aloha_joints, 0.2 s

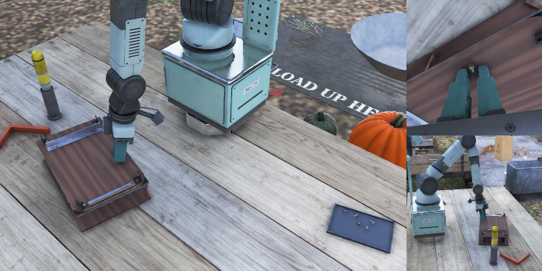R joints -16 42 -10 133 21 -4 22, 377 -11 93, 17 -11 -98, 56 83 0, 14. Camera 835 708 871, -56 -51 -66, -67 75 -1
[-0.285, 0.732, -0.176, 2.315, 0.371, -0.063, 0.381, 0.15]

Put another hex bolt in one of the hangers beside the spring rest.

[-0.487, 0.781, -0.259, 2.422, 0.480, -0.364, 0.432, 0.15]
